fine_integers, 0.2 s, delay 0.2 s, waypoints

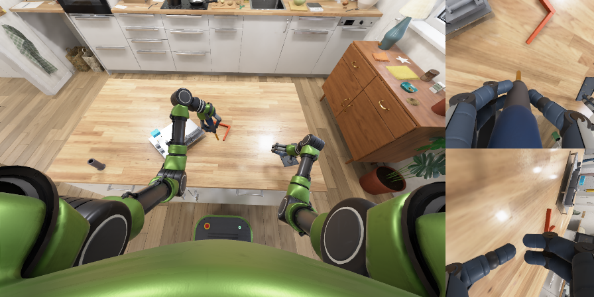R 552 -287 81, 29 76 -59, 8 59 80, 8, tips 0 -13 129, 12 12 130, -12 12 131. L 596 74 241, -3 -24 -97, 27 -94 22, 19, tips 0 17 145, 12 -17 146, -12 -19 146. Base. Camera 101 2 876, 50 2 -87, 4 -100 0
55209,-28726,8070,2984,25962,12918,832,0,-1325,12934,1151,1231,13036,-1152,1204,13050,59551,7374,24115,28793,3984,-887,1865,0,1735,14509,1152,-1742,14565,-1151,-1940,14626,0,0,0

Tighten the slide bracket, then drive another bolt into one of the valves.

53235,-39416,7081,7849,29551,7663,820,0,-1274,12910,1151,1241,13030,-1151,1207,13020,62606,18083,24940,29669,5606,-508,432,0,-1056,13109,1152,357,13666,-1152,757,13425,15,91,0
